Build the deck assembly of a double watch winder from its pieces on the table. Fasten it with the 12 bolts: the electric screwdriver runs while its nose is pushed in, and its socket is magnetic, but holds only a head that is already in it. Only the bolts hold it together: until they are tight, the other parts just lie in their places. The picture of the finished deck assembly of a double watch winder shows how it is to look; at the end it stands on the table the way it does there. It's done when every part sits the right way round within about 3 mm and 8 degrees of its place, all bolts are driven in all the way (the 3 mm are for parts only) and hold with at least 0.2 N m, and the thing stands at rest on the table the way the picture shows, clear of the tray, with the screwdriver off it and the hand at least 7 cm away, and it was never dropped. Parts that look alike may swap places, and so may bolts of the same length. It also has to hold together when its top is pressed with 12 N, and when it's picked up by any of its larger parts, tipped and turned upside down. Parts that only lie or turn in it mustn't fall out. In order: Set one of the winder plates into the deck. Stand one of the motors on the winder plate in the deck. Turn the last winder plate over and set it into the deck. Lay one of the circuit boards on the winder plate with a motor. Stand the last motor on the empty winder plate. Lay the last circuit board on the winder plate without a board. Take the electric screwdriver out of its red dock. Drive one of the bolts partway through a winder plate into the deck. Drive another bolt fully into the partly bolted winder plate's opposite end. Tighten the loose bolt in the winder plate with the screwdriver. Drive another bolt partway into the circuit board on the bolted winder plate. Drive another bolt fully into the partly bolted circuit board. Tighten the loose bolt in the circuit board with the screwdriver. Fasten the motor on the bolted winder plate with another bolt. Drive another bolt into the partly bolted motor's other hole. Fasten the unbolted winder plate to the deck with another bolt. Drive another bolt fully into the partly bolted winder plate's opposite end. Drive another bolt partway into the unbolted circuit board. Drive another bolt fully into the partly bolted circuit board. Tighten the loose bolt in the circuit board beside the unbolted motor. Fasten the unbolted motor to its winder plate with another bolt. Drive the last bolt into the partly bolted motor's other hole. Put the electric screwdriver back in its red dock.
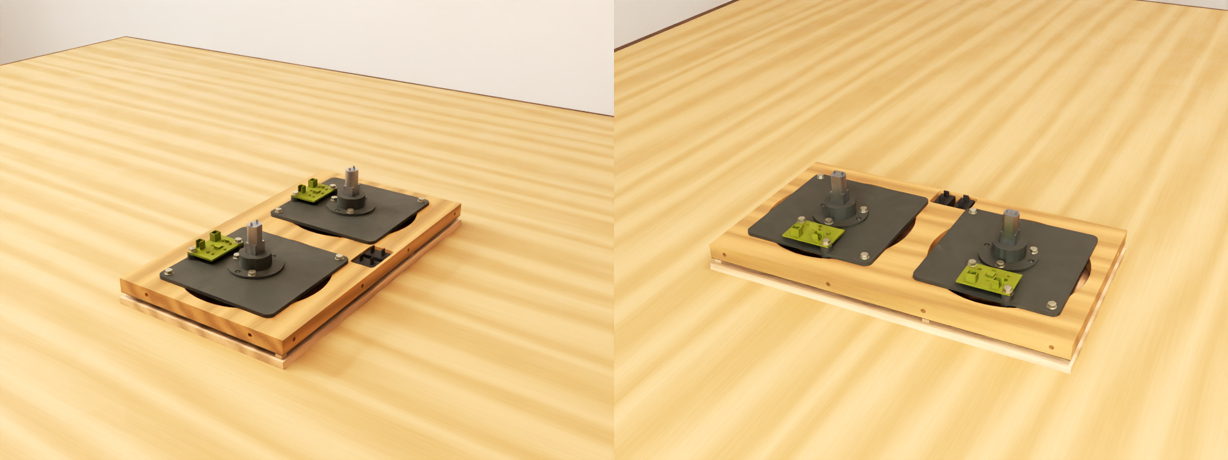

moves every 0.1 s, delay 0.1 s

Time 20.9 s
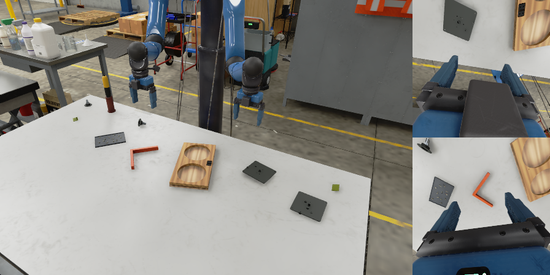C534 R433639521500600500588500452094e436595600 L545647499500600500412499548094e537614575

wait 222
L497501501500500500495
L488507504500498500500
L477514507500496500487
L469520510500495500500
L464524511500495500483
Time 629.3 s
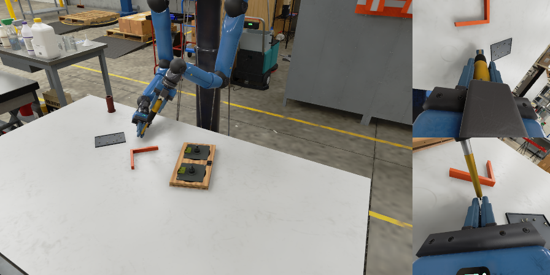C534 R418693538507536407416452476008e440642663 L440654537450585485414449501031e520640597

R498505501
R497505500
R497504500
R498503500
hold
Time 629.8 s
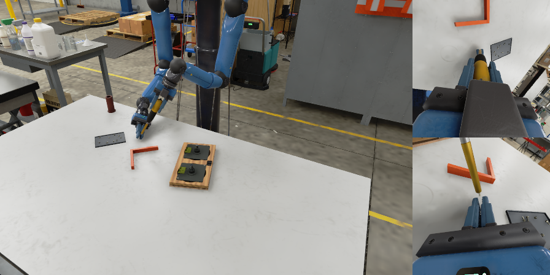C534 R417695538507535407416452476008e440642661 L440654537450585485414449501031e520639597

hold
hold
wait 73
R499501501 L500498500
R498497509 L506490497500500499500
R497491517 L512482493
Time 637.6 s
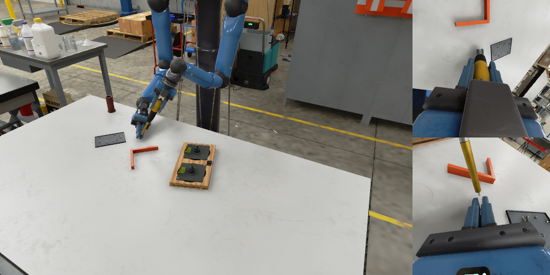C534 R417695538507535407416452476007e440642661 L441654537450585485414449501031e520640597

R500479512 L519484481500499496500
R505471500501499500500 L524491467500499492500
R517478485504498498500 L526496458500499490500
R529490473507496496500 L526497455500499489500
R535498466508495494500 L525496455500499489500
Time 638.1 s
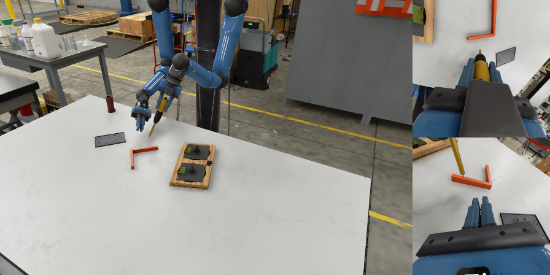C534 R419685540508538408416454473008e441641667 L451648524460590484409459500031e516636587

R536502466509495494500 L524495456500498490500
R537502467509495495500 L525493457499498490500
R538501468509495494500 L526492458499499490500
R538501467509494494500 L526493458500499490500
R537502466509494495500 L526494458500499489500
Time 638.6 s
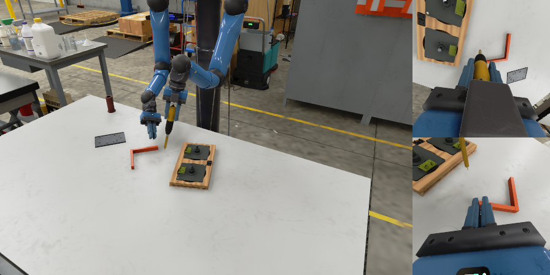C534 R439685522521551417415468459008e436643649 L465646499479596484402479498031e512627570

R537502467509494494500 L524494461500499490500
R538501468509495494500 L521495466500499492500
R539500468509495495500 L516496475499499494500
R539500468509494495500 L511497484499499496500
R537499470508494494500 L506498489500499497500
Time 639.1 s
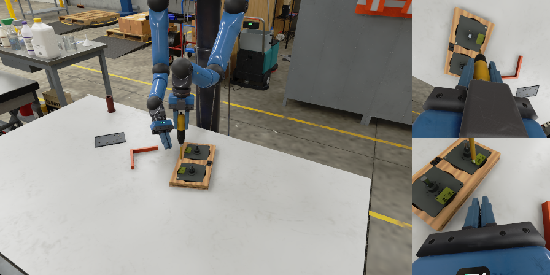C534 R463687501536562431418487445008e438635617 L478644478497599484400496496031e510616555

R533500472508495495500 L503498492500500498500
R525500478506496496500 L502500495
R517500485504498497500 L501502497499500499500
R509500494502499499500 L500502499
L500501501
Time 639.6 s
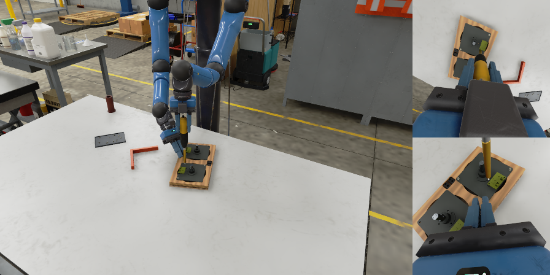C534 R477687489546566441421499438008e442626600 L480645474500599484400499496031e510614553

L500501501
hold
hold
R500500500
hold
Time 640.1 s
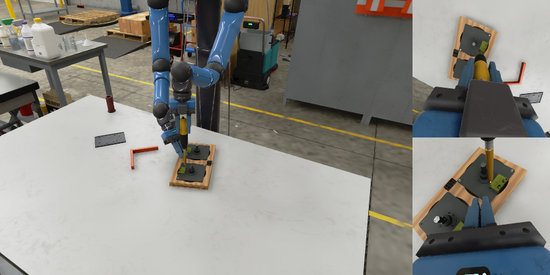C534 R477687489546567441421500438008e442625599 L480646474500599484400500496031e510614554

R500499500
hold
hold
hold
hold
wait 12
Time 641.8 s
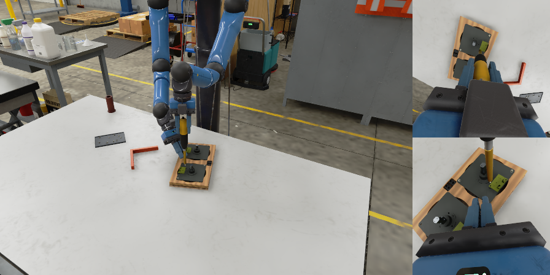C534 R477687488546567441421499438008e442625599 L480646474500599484400500496031e510614553

hold
hold
hold
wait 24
L500500501
L500503501
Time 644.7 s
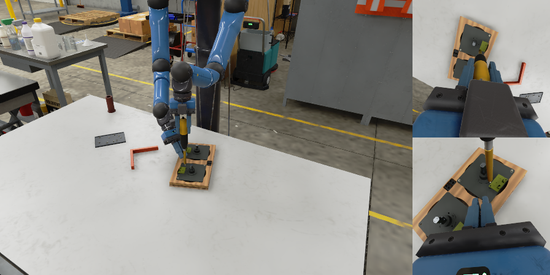C534 R477687488546567441421499438008e442625599 L480646474500599484400500496031e510614553

L500504501
L500503501
L500501501
L500501501
hold
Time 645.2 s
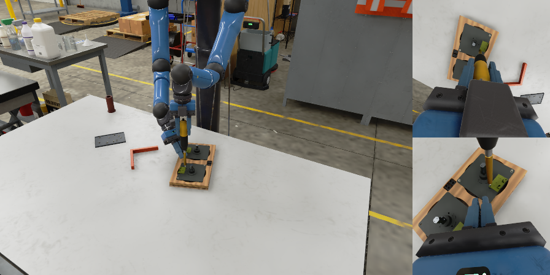C534 R477687488546567441421499438008e442625599 L480648474500599484400500496031e510615554

L500500501
L500500501
L500501501
L500501500
L500501500
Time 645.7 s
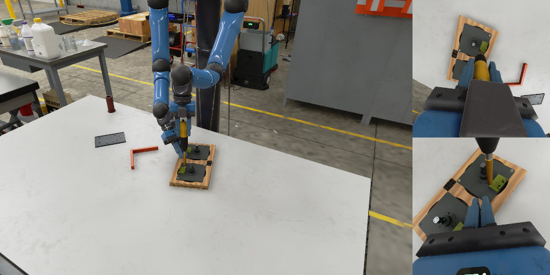C534 R477687488546567441421499438008e442625599 L480649474500599484400500496031e510615554

hold
hold
L500498501
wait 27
L500499501
L500500501
L500501501
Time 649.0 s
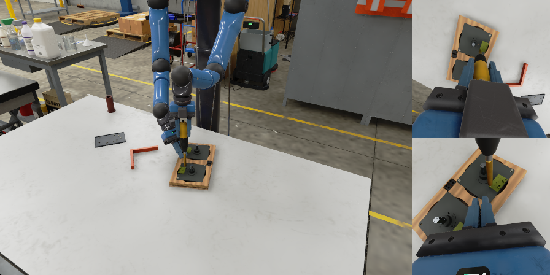C534 R477687488546567441421499438008e442625599 L479650475500599484400500496031e510615555

L500501501
L500500501
L500500501
hold
L500500500501500500500
hold
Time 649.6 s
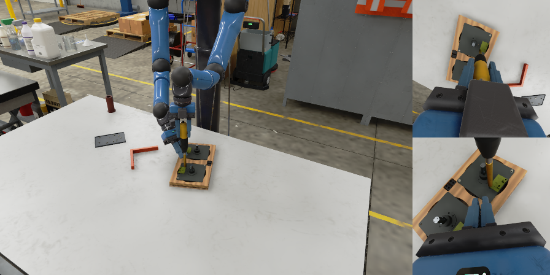C534 R477687488546567441421499438008e442625599 L479651475500599483400500496031e510616555

hold
hold
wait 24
R500502500 L500500501
R499507500 L500502501
R499510499 L500504501
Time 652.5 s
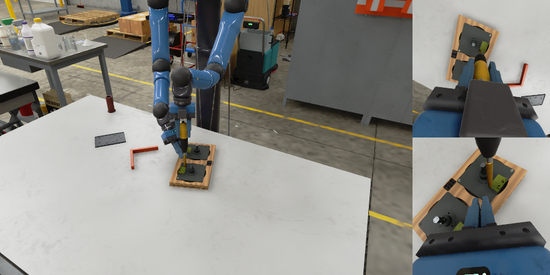C534 R477687488546567441421499438008e442625599 L479651475500599484400500496031e510616555

R499508499 L500505501
R500505499 L500505501
R501505499
R501505500
L500504501
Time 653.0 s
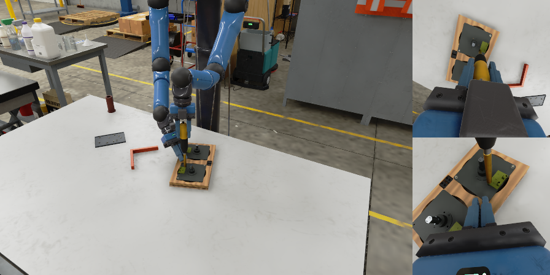C534 R477691488546566441421499438008e442623596 L479651475500599483400500496031e510616555

R500505501
hold
hold
hold
hold
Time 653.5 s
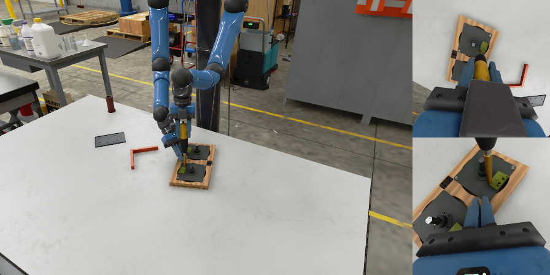C534 R477691488546566441421499438008e442623596 L479651475500598483400500496031e510616555

hold
L499504500
hold
L500504500
hold
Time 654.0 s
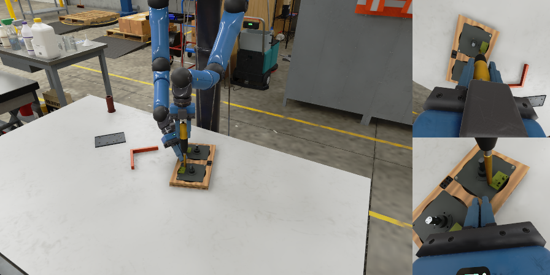C534 R477691488546566441421499438008e442623596 L479651475501599483400500496031e510616555

hold
hold
hold
L500502500
L500501500
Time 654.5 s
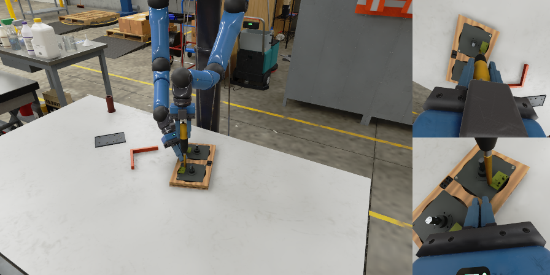C534 R477691488546566441421499438008e442623596 L479651475500599483400500496031e510616555

L500500500
L500500500
L500500500
hold
hold
hold
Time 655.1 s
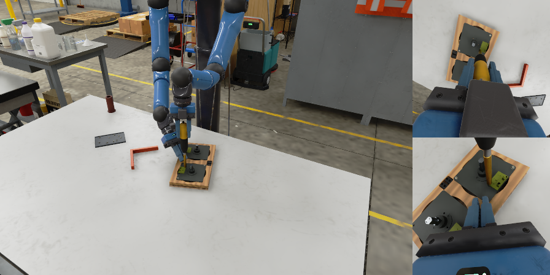C534 R477691488546566441421499438008e442623596 L479651475500599483400500496031e510616555

hold
hold
hold
hold
hold
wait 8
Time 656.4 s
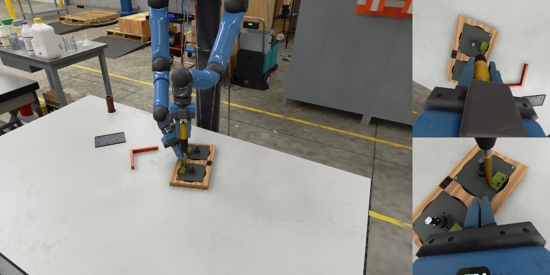C534 R477691488546566441421499438008e442623596 L479651475500599483400500496031e510616555

hold
hold
hold
hold
hold
hold
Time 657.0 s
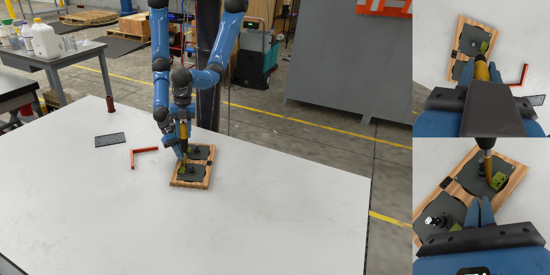C534 R477691488546566441421499438008e442623596 L479651475500599483400500496031e510616555

hold
hold
hold
hold
hold
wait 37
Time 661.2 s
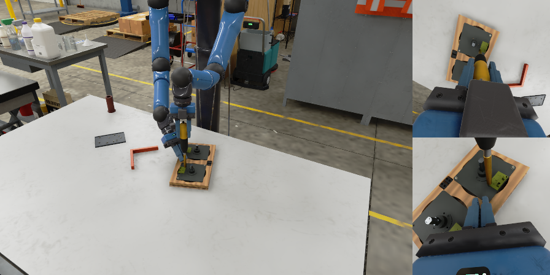C534 R477691488546566441421499438008e442623596 L479651475500599483400500496031e510616555

hold
hold
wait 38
L500498500
L499493500
L499484500
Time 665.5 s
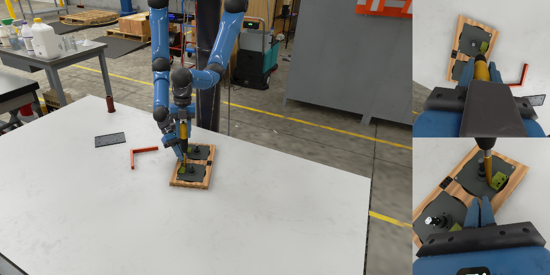C534 R477691488546566441421499438008e442623596 L479651475500599483400500496031e510616555

L499474500
L500472500
L501475499
R499501502501499501500 L501482499
R497490504500497503500 L500491499
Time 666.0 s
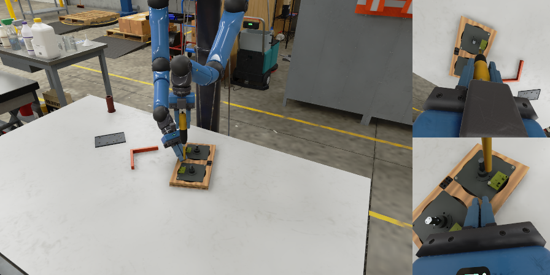C534 R477691488546566441421499438008e442623596 L479639475500599484400500496031e509612552

R491482507497491508500
R479487512493480517500
R470497518489471524500 L500498502
R467500520487467526500
R467501520487466526500
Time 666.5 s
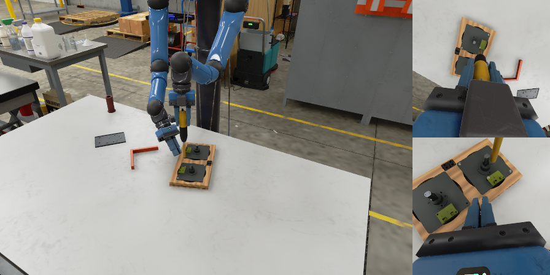C534 R467686494545572448451471418008e437628604 L479637475500599484400500496031e509612551

R466502519488465525500
R466502518488464524500
R465502518489463523500
R464503519489462522500
R465503520489461521500
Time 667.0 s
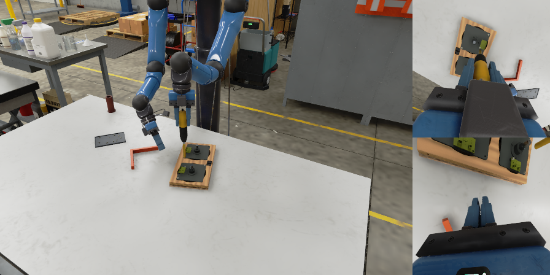C534 R450687503541581458523447419008e432630607 L479637475500599484400500496031e509612551

R466503521490461519500
R465502521490460518500
R465502522491459516500
R464502521491458515500
R463502520491457513500
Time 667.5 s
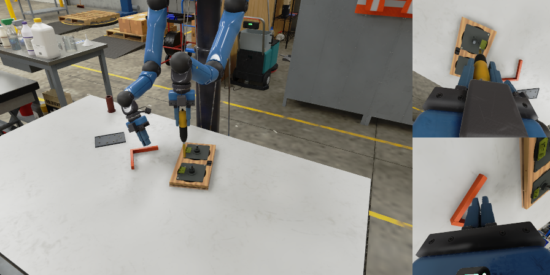C534 R428689516538589473588457481008e425631609 L479637475500599484400500496031e509612551

R464502520491457511500
R465501520491457510500
R465501521492456508500
R464501521492456506500
R463500521491456504500
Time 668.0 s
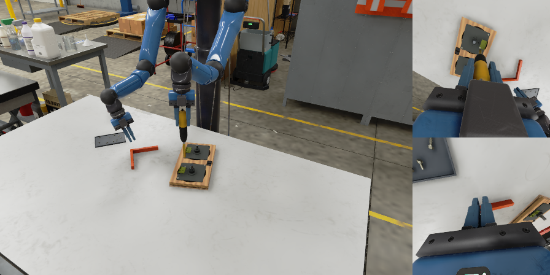C534 R410690526537592488581475553008e418628608 L479637475500599484400500496031e509612551

R464500521491456502500
R464499521490456500500
R465499522490456499500
R466500522491458498500
R471501518493464498500
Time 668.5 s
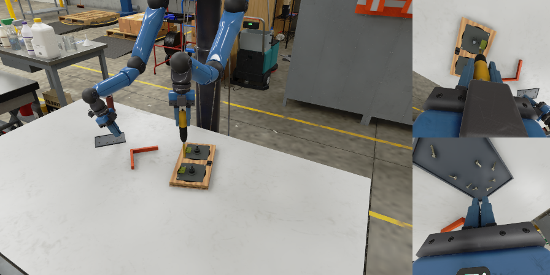C534 R390690538539592503513491599008e407623604 L479637475500599484400500496031e509612551

R480505511495476498500
R490506506497487499500
R497503502499494500500
hold
hold
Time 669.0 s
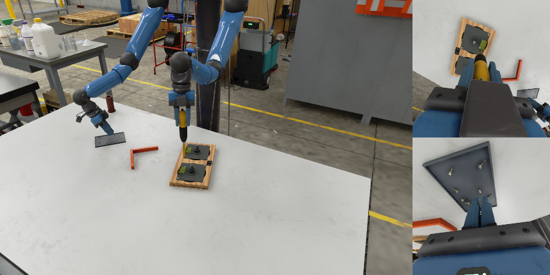C534 R380692543539591511473500596008e400617600 L479637475500599484400500496031e509612551

R500500501
hold
hold
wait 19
R500500501500499500500
R500502502500494500500
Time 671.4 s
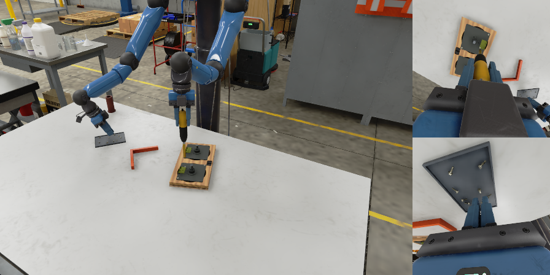C534 R380692543539591511473500596008e400617600 L479637475500599484400500496031e509612551

R501504502499490500500
R501504501499490500500
R501504501500492500500
R501503501500494501500
R500502501500495501500
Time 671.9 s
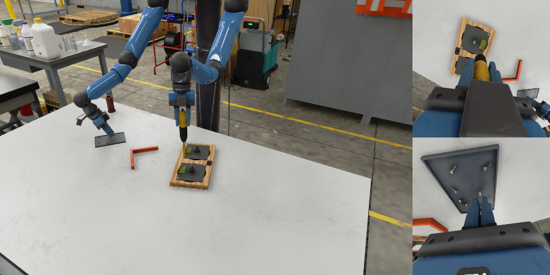C534 R381695544537591517459500591008e400614597 L479637475500599484400500496031e509612551

R500503501
R500504501500499500500
R500504501
R500503500
hold
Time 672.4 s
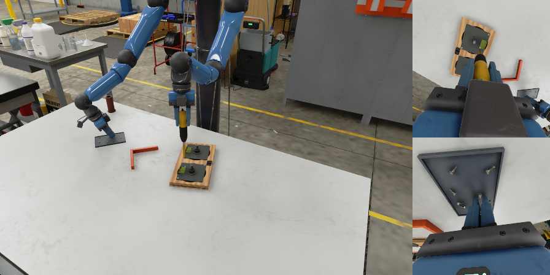C534 R381697544536592519455500589008e399612596 L479637475500599484400500496031e509612551

R500501500500500500492
hold
hold
hold
hold
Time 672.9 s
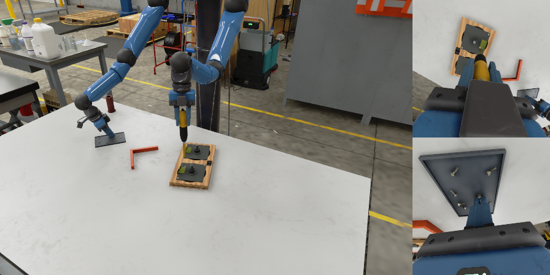C534 R381697544536592518455500589002e399611595 L479637475500599484400500496031e509612551

hold
hold
hold
hold
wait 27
R500498501
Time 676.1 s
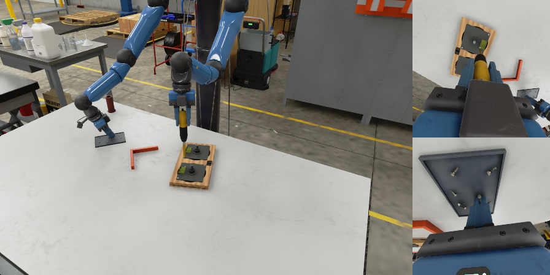C534 R381697544536592519455500589002e399611595 L479637475500599484400500496031e509612551

R501488501501503500500
R504479501503508501500 L498499503
R510484500507522502500 L491499514500500503500
R515494499512535503500 L484500527499501505500
R517498498515541504500 L481500537497501507500
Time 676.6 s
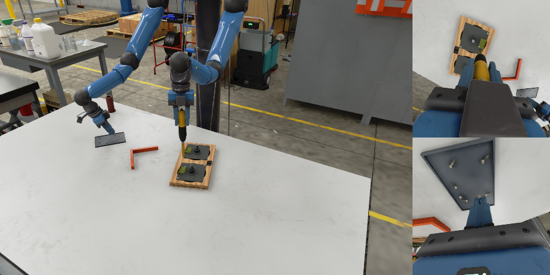C534 R382691544537591517471494595002e402617599 L477638477499599484400498496031e509613553

R517499498516542504500 L480500541496501509500
R516499498516542504500 L477501542497501509500
R517499497516543503500 L474502543499501509500
R517499497517543503500 L471502544500502509500
R516499498518542502500 L470501545501502508500
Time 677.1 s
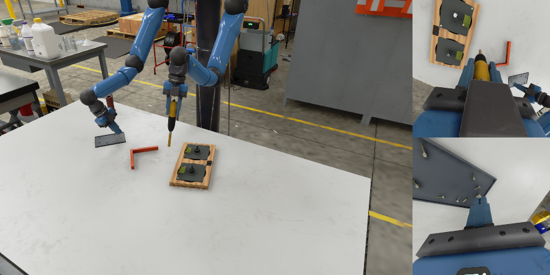C534 R393691542543590512555464576002e408623604 L464639501481596479402480499031e510628572

R516499497518542501500 L468501543503502506500
R517499497519542501500 L466500541504502506500
R516498497519541501500 L467499541503501506500
R516498497519541500500 L469500539502501506500
R516499498520541499500 L474505533501501506500
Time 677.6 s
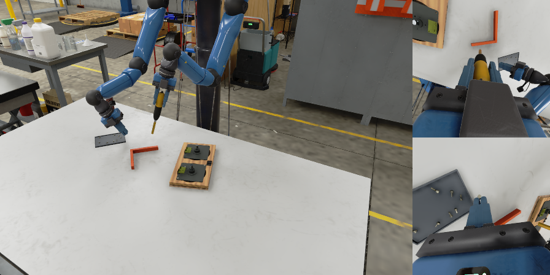C534 R401690541547588508588452508002e411625606 L447639522470594483405470500031e507631581

R516499497521541499500 L480510525500501505500
R517499497522541499500 L487515514
R518499498522541498500 L491515504
R517499498522540498500 L495511500
R515499498523539498500 L497507500
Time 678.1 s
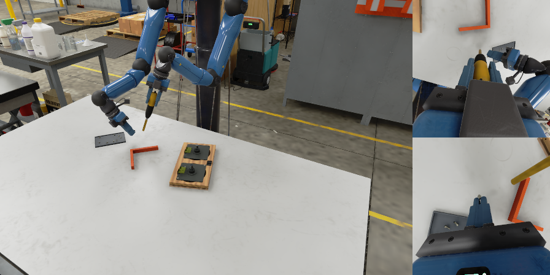C534 R411690539553584503554468422002e415628609 L437646533465592484407464501031e508634588

R515499497522537497500 L498505501
R514500497519533497500 L499504501500500501500
R511504498513523498500 L499503501
R506508499508513499500 L499503500
R502506500 L499502500
